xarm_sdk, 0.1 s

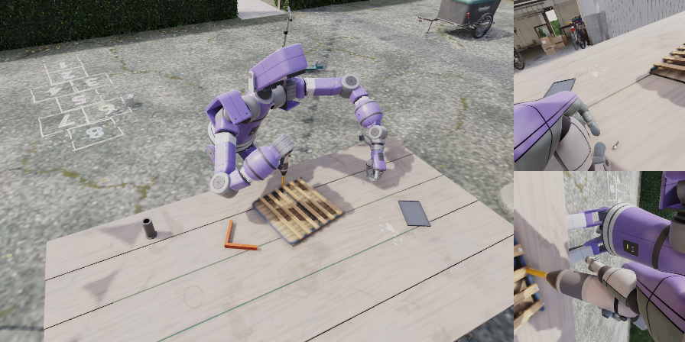R 341 -49 181, 18 74 -64, -98 6 -21, 0, tips 72 92 79, 21 34 81, 4 36 71, -12 43 47. L 593 230 28, -15 -27 -95, -88 47 0, 4, tips 18 -33 106, 18 -61 108, 6 -44 75, -10 -40 66. Base. Camera 1062 -961 1063, -55 53 -64, 70 72 -1
right.set_servo_cartesian([340.9, -49.3, 181.5, -161.9, 47.6, -80.1])
right.set_gripper_position(0)
right.move_thumb(71.8, 92.2, 78.6)
right.move_index(21.1, 33.9, 81.4)
right.move_middle(4.4, 36.4, 71.2)
right.move_ring(-12.1, 42.6, 47.0)
left.set_servo_cartesian([593.1, 229.6, 28.5, 179.9, -17.9, -118.1])
left.set_gripper_position(39)
left.move_thumb(17.7, -33.1, 106.4)
left.move_index(18.2, -61.2, 107.9)
left.move_middle(6.3, -43.7, 74.6)
left.move_ring(-10.0, -40.3, 66.2)
base.move(0.0, 0.0, 0.0)

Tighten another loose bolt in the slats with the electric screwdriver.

right.set_servo_cartesian([341.2, -49.5, 179.1, -161.9, 47.8, -80.2])
right.move_thumb(64.6, 95.4, 80.7)
right.move_index(21.4, 32.1, 74.4)
right.move_middle(5.5, 37.4, 64.2)
right.move_ring(-13.1, 45.3, 46.4)
left.set_servo_cartesian([593.2, 229.4, 28.4, 180.0, -17.9, -118.1])
left.set_gripper_position(38)
left.move_index(17.9, -61.3, 107.8)
left.move_middle(6.3, -43.9, 74.7)
left.move_ring(-10.0, -40.2, 66.0)
